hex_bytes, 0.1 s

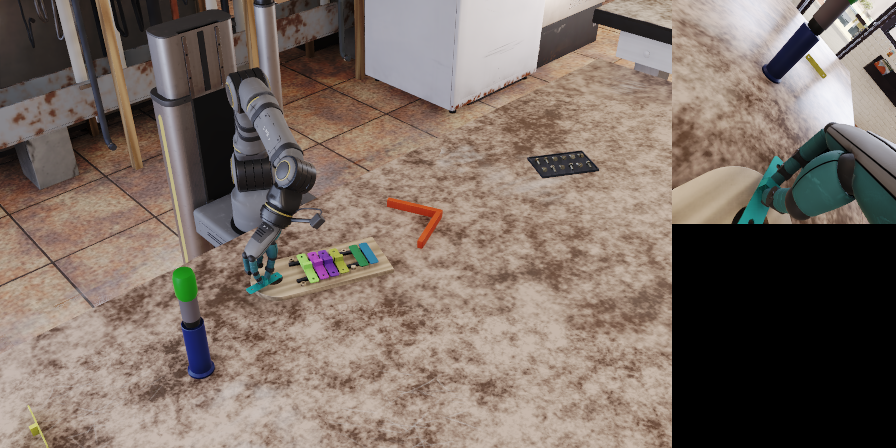R -173 929 1135, 0 100 0, -78 0 -63, 0, tips 12 30 105, 13 47 106, 6 37 57. Base. Camera 967, -2 58 82, 100 3 0

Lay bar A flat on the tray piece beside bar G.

82079D7B7801800756FFF800800800800800800800800800800800800
